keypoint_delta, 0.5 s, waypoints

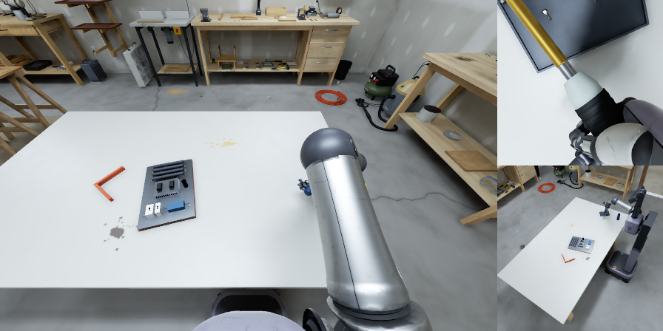R 211 559 393, -78 42 47, 18 87 -47, 0, tips 14 54 99, 17 60 105, 4 32 101, -10 44 100. Base. Head 0 50. Camera 1406, 0 76 65, 100 0 0

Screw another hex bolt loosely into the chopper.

R501537503494505487498505491t501512492i500492498m500498499r500500500 B500500500
